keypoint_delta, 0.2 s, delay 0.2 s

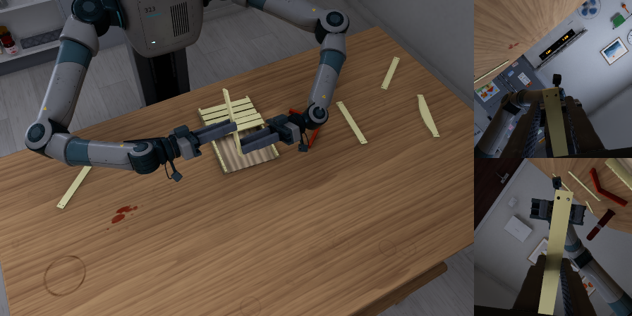R -4 873 716, 89 0 46, -40 50 77, 23. L 34 941 691, -89 0 -46, 40 -50 -77, 38. Base. Camera 1133, 2 82 57, 100 -2 0

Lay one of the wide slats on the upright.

R500500500498502504502498497 L500500500496504506502496494 B500500500
